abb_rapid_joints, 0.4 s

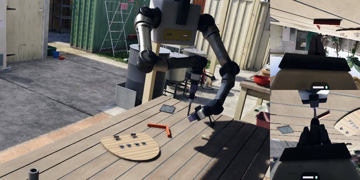R joints 53 18 -83 111 55 -97 39, 367 3 299, 0 0 -100, 76 -64 0, 31. L joints 44 16 -88 61 108 -66 -109, 380 14 113, -56 -51 -65, 68 -73 0, 2. Torso joints 570. Base. Camera 1803 -1072 801, -86 41 -30, 39 91 13
T_ROB_R: MoveAbsJ [53.0,18.2,-83.3,111.1,55.2,-96.9,38.9], vmax, fine, tool0;
T_ROB_R: g_MoveTo 31.4;
T_ROB_L: MoveAbsJ [43.7,16.4,-88.1,61.2,108.3,-66.4,-109.5], vmax, fine, tool0;
T_ROB_L: g_MoveTo 1.8;
Set_torso [570.4];
Set_base [0.0,0.0,0.0];

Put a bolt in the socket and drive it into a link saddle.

T_ROB_R: MoveAbsJ [55.3,18.4,-85.9,111.3,56.8,-94.9,24.6], vmax, fine, tool0;
T_ROB_R: g_MoveTo 0.0;
T_ROB_L: MoveAbsJ [43.7,16.3,-88.0,61.0,108.5,-66.6,-109.6], vmax, fine, tool0;
T_ROB_L: g_MoveTo 0.0;
Set_base [0.1,-0.2,0.0];
